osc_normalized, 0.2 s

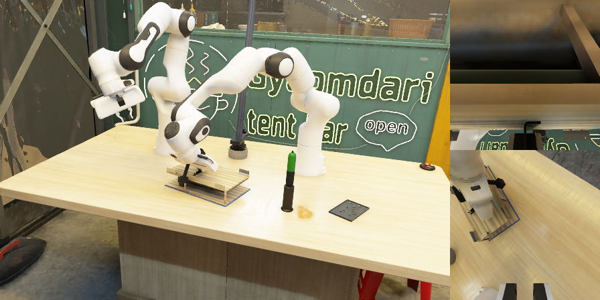R 476 -354 289, 0 43 -90, 62 -71 -34, 16. L 415 -51 87, -62 18 -76, -28 -96 0, 0. Camera 1814 463 717, -90 -27 -34, -29 96 3

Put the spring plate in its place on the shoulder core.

[0.000, 0.000, 0.000, 0.000, 0.000, 0.000, 0.60, 0.010, 0.006, -0.002, 0.000, 0.000, 0.000, 1.00]
